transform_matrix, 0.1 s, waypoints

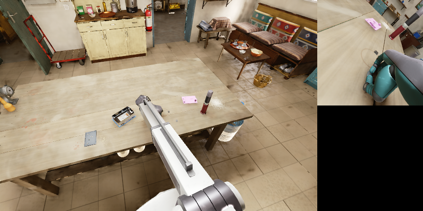R 744 -40 -1, 0 -1 -100, -5 -100 1, 0, tips 18 36 104, 19 58 103, 7 33 75, -8 29 68, -17 31 60. Base. Camera 31 150 904, 65 -19 -73, -27 -96 0
matrix: 0.999 -0.053 0.000 0.744 -0.053 -0.999 -0.008 -0.040 0.000 0.008 -1.000 -0.001; gripper: 0.000; thumb: 0.018 0.036 0.104; index: 0.019 0.058 0.103; middle: 0.007 0.033 0.075; ring: -0.008 0.029 0.068; little: -0.017 0.031 0.060
base: 0.000 0.000 0.000

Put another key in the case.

matrix: 0.999 -0.050 -0.003 0.745 -0.050 -0.999 -0.006 -0.034 -0.003 0.006 -1.000 0.011; thumb: 0.018 0.038 0.103; index: 0.019 0.056 0.102; middle: 0.007 0.033 0.076; ring: -0.009 0.029 0.068; little: -0.017 0.031 0.062
